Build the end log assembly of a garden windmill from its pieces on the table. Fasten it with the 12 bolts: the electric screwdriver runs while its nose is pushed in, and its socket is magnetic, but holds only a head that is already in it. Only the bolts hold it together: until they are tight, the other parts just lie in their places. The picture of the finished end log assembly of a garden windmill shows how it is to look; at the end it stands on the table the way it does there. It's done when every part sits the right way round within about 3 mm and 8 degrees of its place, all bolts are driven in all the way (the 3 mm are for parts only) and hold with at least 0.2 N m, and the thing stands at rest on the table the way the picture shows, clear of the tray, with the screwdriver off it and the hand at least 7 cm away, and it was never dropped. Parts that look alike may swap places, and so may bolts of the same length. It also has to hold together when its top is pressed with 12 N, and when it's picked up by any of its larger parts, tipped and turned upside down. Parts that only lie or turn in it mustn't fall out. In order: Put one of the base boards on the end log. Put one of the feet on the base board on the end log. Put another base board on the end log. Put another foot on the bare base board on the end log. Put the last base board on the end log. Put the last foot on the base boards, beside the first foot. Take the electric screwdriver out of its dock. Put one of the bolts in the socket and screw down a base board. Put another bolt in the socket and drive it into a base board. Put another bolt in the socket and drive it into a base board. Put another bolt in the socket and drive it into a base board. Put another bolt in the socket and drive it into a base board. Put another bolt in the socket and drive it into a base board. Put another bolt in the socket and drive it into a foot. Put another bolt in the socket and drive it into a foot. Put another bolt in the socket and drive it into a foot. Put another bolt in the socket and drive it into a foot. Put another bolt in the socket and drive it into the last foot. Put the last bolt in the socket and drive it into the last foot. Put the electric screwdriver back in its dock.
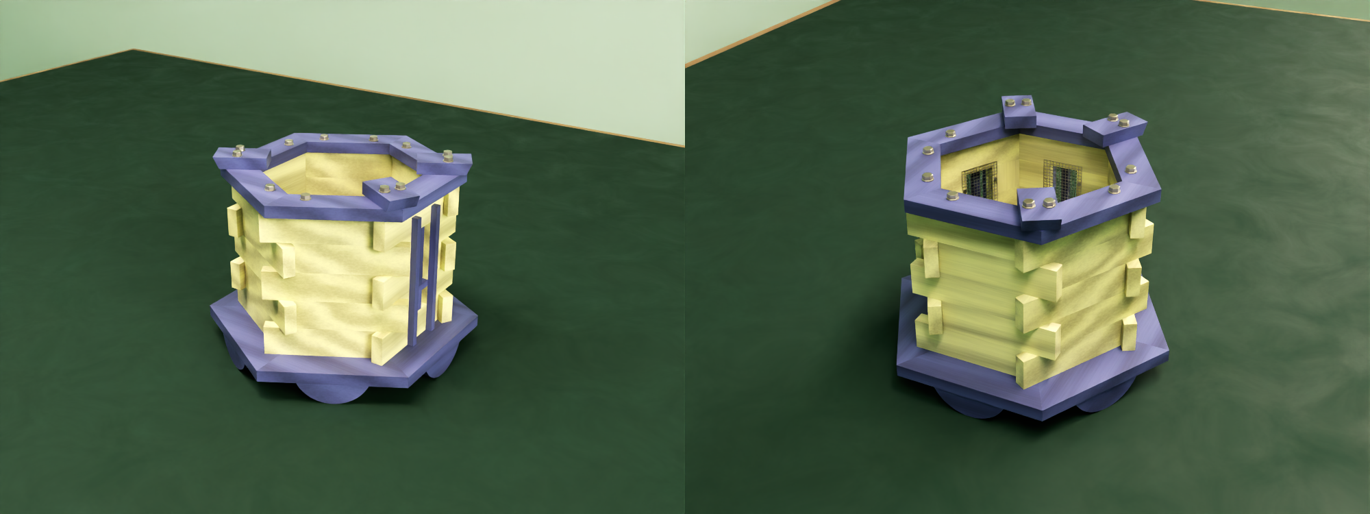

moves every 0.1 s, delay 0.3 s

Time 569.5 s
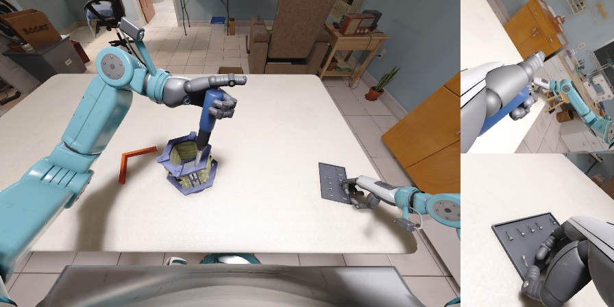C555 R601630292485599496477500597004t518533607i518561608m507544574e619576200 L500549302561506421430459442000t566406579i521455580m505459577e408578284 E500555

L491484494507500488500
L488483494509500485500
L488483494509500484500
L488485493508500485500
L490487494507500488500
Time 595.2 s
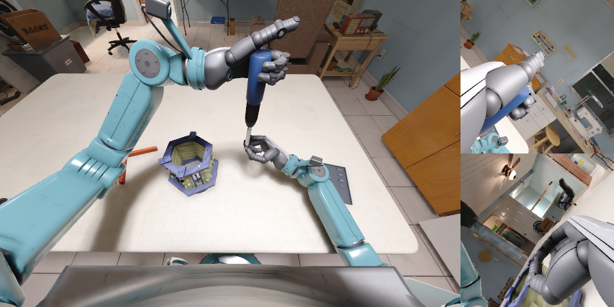C555 R511592317405481475475498597000t518541606i519553608m507545562e582610237 L523532306573500431431494427000t566406579i521455580m505459577e425579291 E500555

hold
R500500500
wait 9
Rt500503499
hold
hold
hold
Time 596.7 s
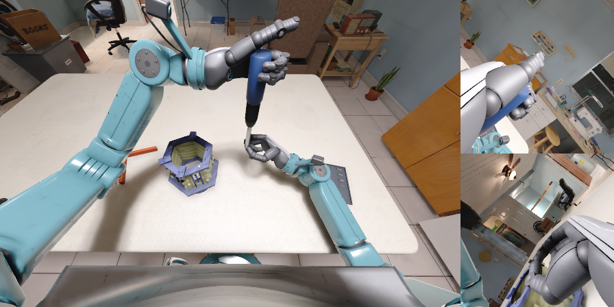C555 R511590317405481475475498597000t518541606i519553608m507545562e582609237 L523532306573500431431494427000t566406579i521455580m505459577e425579291 E500555

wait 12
R500499500
R501497500
R501496500
R500496500
R500496500500500501500
R500497500
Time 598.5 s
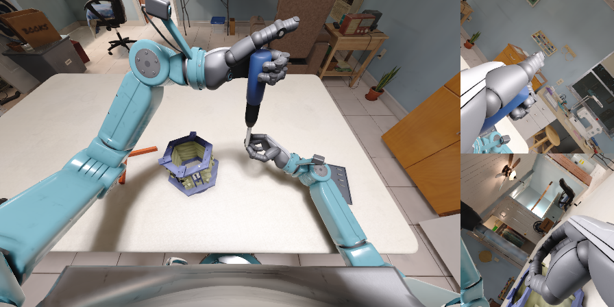C555 R511590317405481475475498597000t518541606i519553608m507545562e583609237 L523532306573500431431494427000t566406579i521455580m505459577e425579291 E500555

R500497500
R499498501
hold
R499500499
L500499499
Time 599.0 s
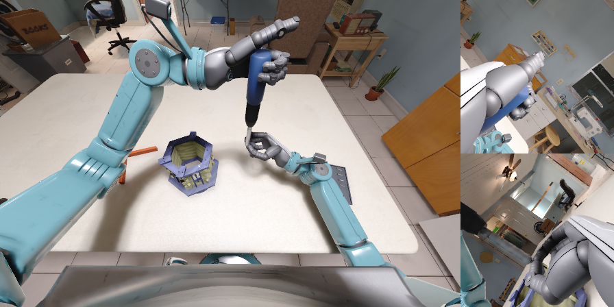C555 R511588318405481475475498597000t518541606i519553608m507545562e583609237 L523532306573500431431494427000t566406579i521455580m505459577e425579291 E500555

R500499499
R501499499t500502499m500500501
Rm500499502
R501499500
hold
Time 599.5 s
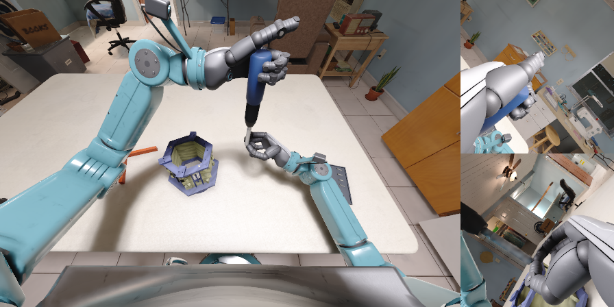C555 R511588317405481475475498597000t518541606i519553608m507545562e583609237 L523532306573500431431494427000t566406579i521455580m505459577e425579291 E500555

Rm500500501
Rm500500501
R499501500
R499503500
R499504500
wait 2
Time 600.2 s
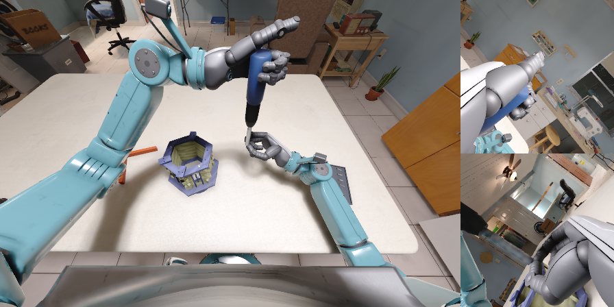C555 R511588317405481475475498597000t518541606i519553608m507544565e583609237 L523532306573501431431494428000t566406579i521455580m505459577e425579291 E500555

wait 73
Rt499503499
hold
hold
hold
hold
hold
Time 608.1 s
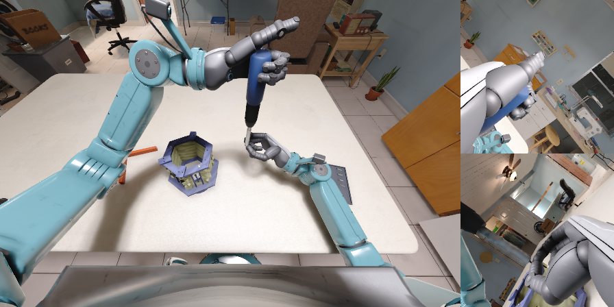C555 R511589317405481475475498597000t517541606i519553608m507544565e583609237 L523532306573500431431494428000t566406579i521455580m505459577e425579290 E500555

hold
hold
hold
hold
hold
hold
hold
hold
hold
hold
hold
hold
hold
hold
hold
hold
hold
Rt500503499
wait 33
Rt500502499i500497498
Rt500501500i500499500
Rt500499500i500501500
Rt500498500i500502500
Rt500497500i500502500
Rt500497500i500503500
Rt500497500i499503500m500500501
Rm500499505
Rm500500506
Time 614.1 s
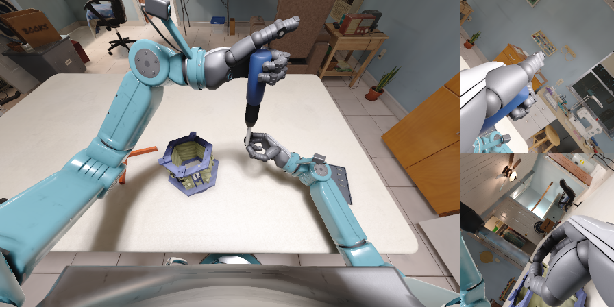C555 R511589317405481475475498597000t517538606i519555608m507544565e583609237 L523532306573500431431494427000t566406579i521455580m505459577e425579291 E500555

Ri500501500m500500505
Rt501498500i500502500m500500505
Rt501497500i500503500m500500502
Rt500497500m500500502
Rm500500501
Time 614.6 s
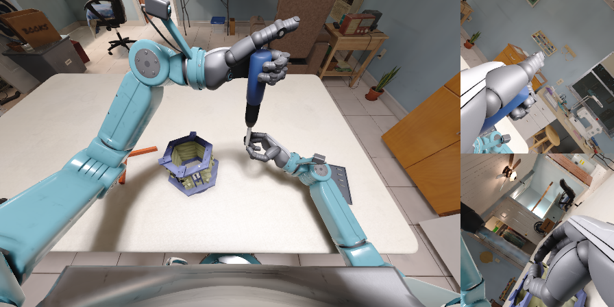C555 R511589317405481475475498597000t517536606i518559608m507544571e583609237 L523532306573500431431494427000t566406579i521455580m505459577e425579291 E500555

R501501500
R502502500 L500498500
R503503501 L499496501
R505505502500501499500 L494494502
R507506504500503498500 L487494503
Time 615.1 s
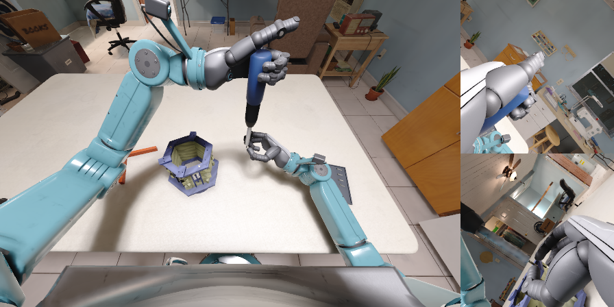C555 R511589317405481475475498597004t518533606i518561608m507543574e583609237 L523532306573500431431494427000t566406579i521455580m505459577e425579291 E500555

R511506508500508496500 L476496505501502501500
R514505513501513493500 L466499507
R517503518500519490500 L457503509500503500500
R518501521500523488500e514494490 L451505510500504500500
R517498521499524488500e511495492 L452505510
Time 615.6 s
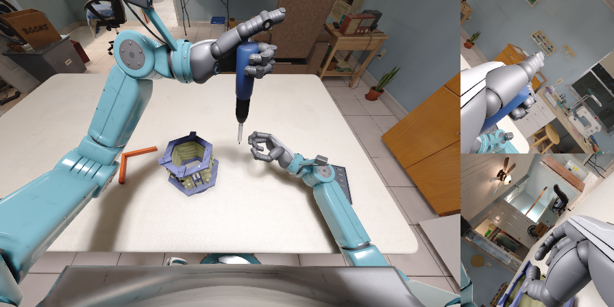C555 R516592321402487486486499599004t518533606i518561608m507543574e585609235 L513530308572501430430494428000t566406579i521455580m505459577e419578290 E500555

R515497520499523488500e491503492 L455506509501503501500
R516496520498524488500 L455506509501504501500m500499495
R519497521496526487500 L451506510500504500500
R523499518494528487500e446510494 L451507510500503500500
R527499514492529487500e456505497 L455509508501503500500
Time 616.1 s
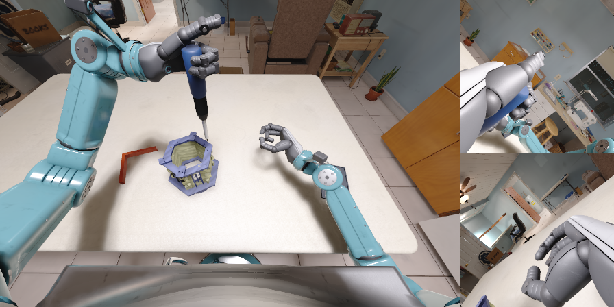C555 R524593332404508528528499596004t518533606i518561608m507543574e581610228 L488534312567501426426493433000t566406579i521455580m505459577e407579283 E500555

R531499509491529487500e465502500 L465509506501503501500
R533499505490529488500e471501504 L477509505
R534499502489529490500e479500510 L487507503500502501500
R534499501488529491500e488500518 L495505501
R533499502487528492500e496498527 L499503500
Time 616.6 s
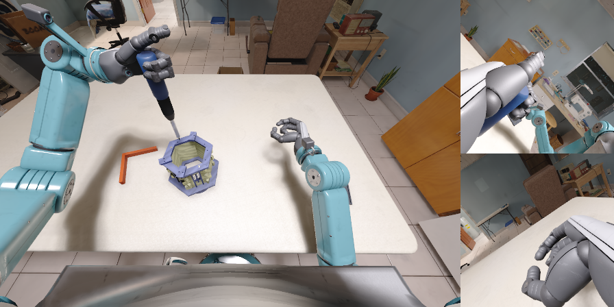C555 R538593340430532564568499574004t518533606i518561608m507543574e563613226 L468538315565500424424493436000t566406579i521455580m505459577e401578279 E500555

R532499504486528493500e503496537
R532499504485528495500e509493545
R533498504485529496500e513490551
R532500503484529498500e514486551 L500500500501500500500
R531504501484528500500
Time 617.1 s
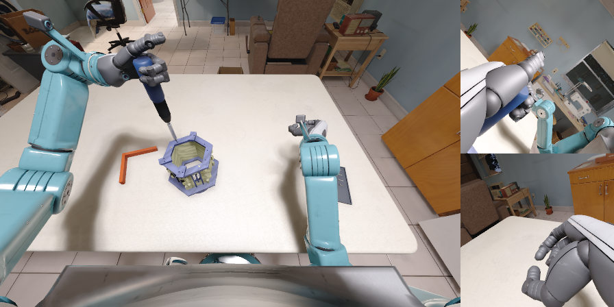C555 R560593342479557579597500525004t518533606i518561608m507543574e559612242 L465540316563500423423493437000t566406579i521455580m505459577e400578278 E500555

R527510497484528501500e492486534
R521516493484528502500
R517521490485528504500e477488521
R513525488486528506500e463488515
R511527487487528507500e458486513
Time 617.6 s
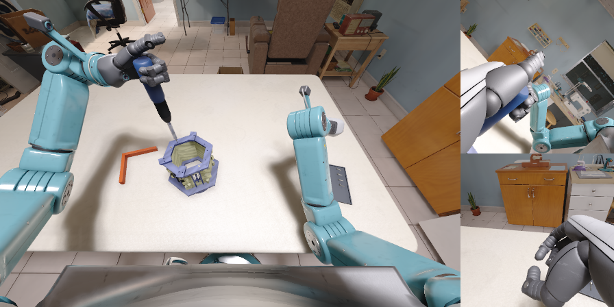C555 R577597340517577561596500474004t518533606i518561608m507543574e559605262 L465540316563500423423494437000t566406579i521455580m505459577e400578278 E500555

R512529486488528508500e462483515
R513529485489527509500e470481517
R513530483489527510500e478479519
R513530482491527511500e487478521
R513529484492526511500e495479522
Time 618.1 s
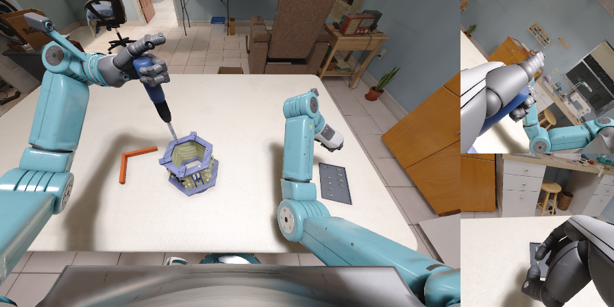C555 R583611333528590532574501433004t518533606i518561608m507543574e544599269 L465541316563500423423493437000t566406579i521455580m505459577e400578278 E500555

R512526486494523510500e503482520
R509522489496518508500
R506517492498512506500e508494509
R504511495499506503500
R502506498499502501500 L500499500
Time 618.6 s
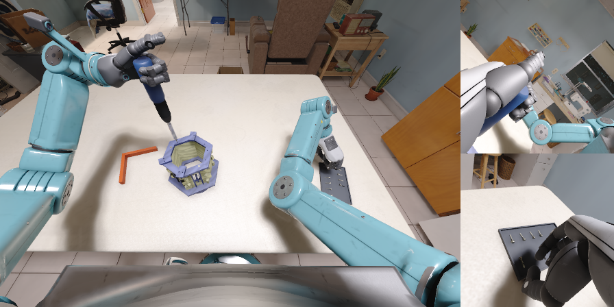C555 R589626324519598507536500407004t518533606i518561608m507543574e538588279 L465540316563500423423494437000t566406579i521455580m505459577e400578278 E500555

hold
hold
hold
hold
hold
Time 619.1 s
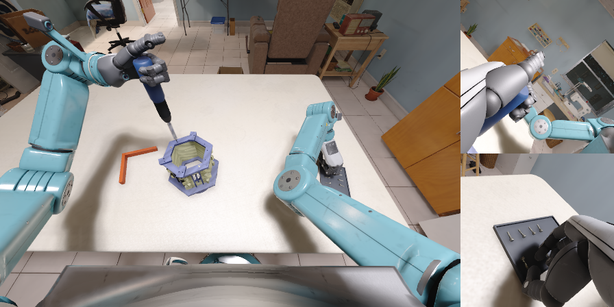C555 R590630322515599504529499404004t518533606i518561608m507543574e541587282 L465540316563500423423493437000t566406579i521455580m505459577e400578278 E500555

hold
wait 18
L500500500
L501501501
L501502502
L500503501
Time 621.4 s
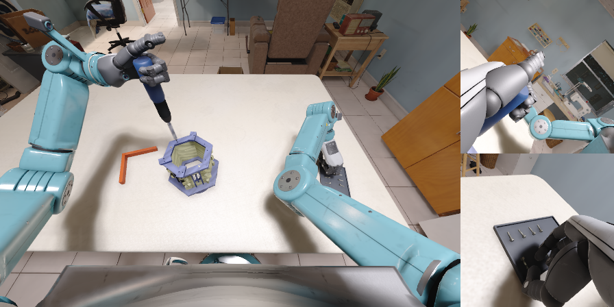C555 R590630322515599504529499404004t518533606i518561608m507543574e541587282 L465540316563500423423494437000t566406579i521455580m505459577e400578278 E500555

L500502500
L500502499
L500502500
L500503500
L500503500
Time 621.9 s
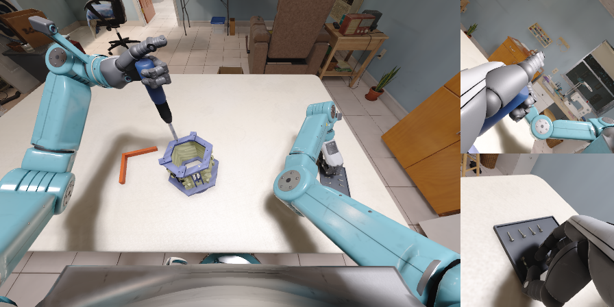C555 R590630322515599504529499404004t518533606i518561608m507543574e541587282 L466542316563500423423494437000t566406579i521455580m505459577e401579278 E500555

L500503500
L499503500
L500503500
L500502500
L500499500
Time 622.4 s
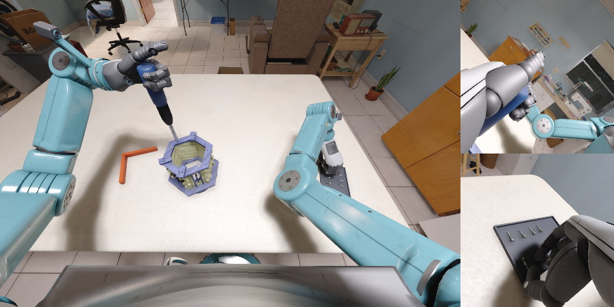C555 R590630322515599504529499404004t518533606i518561608m507543574e541587282 L465544316563500423423493437000t566406579i521455580m505459577e401579278 E500555

hold
hold
hold
hold
hold
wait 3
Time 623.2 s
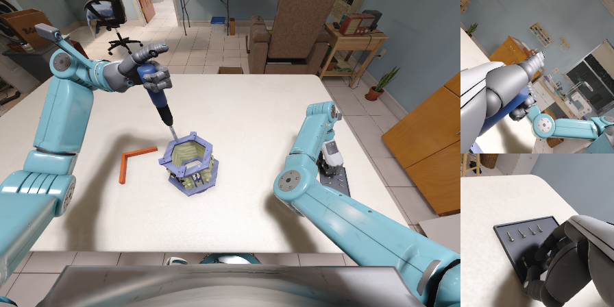C555 R590630322515599504529499404004t518533606i518561608m507543574e541587282 L465544316563500423423494437000t566406579i521455580m505459577e401579277 E500555

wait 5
L500500500i500500497m500499497
L500502500i500500496m500500496
L500505499i501501495m500500495
L500507500
L500507500i501501493m500499492
hold
L500506501i500501493m500499492
L500506501m500499492
L500506501i500501493
L500507501m500499492
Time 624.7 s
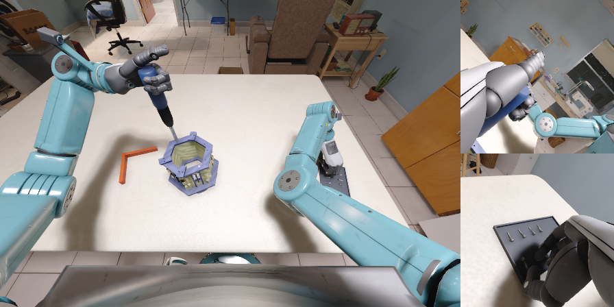C555 R590630322515599504529499404004t518533606i518561608m507543574e541587282 L465546316563502423423494437000t566406579i522457579m505461576e401580277 E500555

L500507501
L500508501i500500493m500499492
hold
hold
Lm500499492
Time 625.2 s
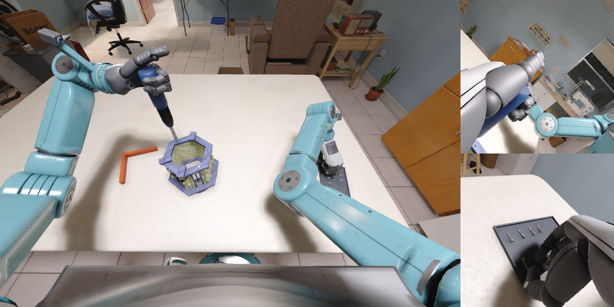C555 R590630322515599504529499404004t518533606i518561608m507543574e541587282 L465546316563502423423495437000t566406579i522458578m505461575e400580277 E500555

hold
L500508502
hold
hold
L500508501
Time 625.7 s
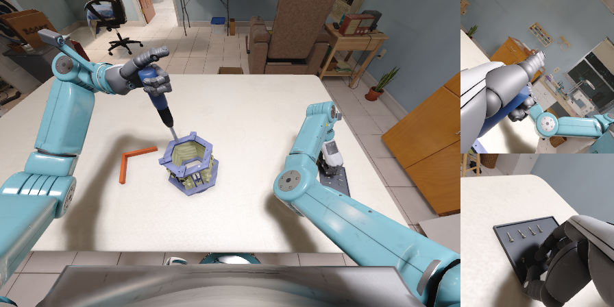C555 R590630322515599504529499404004t518533606i518561608m507543574e541587282 L465546316563503423423495436000t566406579i522458578m505462575e400580277 E500555

hold
hold
L499508502
hold
hold
